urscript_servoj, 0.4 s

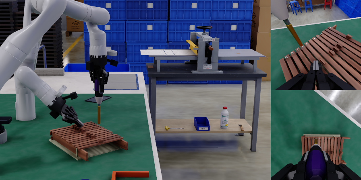R joints 24 40 -37 70 23 76 -24, 459 47 237, 1 2 -100, 58 -82 -1, 34. L joints 60 42 -20 126 -86 -57 26, 368 -1 86, 71 0 -70, -9 -99 -9, 0. Camera 585 -1731 669, 2 97 -24, 100 -2 0
servoj([0.4224, 0.6980, -0.6477, 1.2172, 0.4068, 1.3350, -0.4255]) # right
rq_move(155) # right
servoj([1.0515, 0.7377, -0.3541, 2.2064, -1.5003, -0.9894, 0.4606]) # left
rq_move(255) # left

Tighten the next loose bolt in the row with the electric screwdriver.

servoj([0.3627, 0.6943, -0.6782, 1.2211, 0.3592, 1.3200, -0.3812]) # right
rq_move(184) # right
servoj([1.0335, 0.7173, -0.3777, 2.2203, -1.5146, -0.9943, 0.4784]) # left
rq_move(254) # left
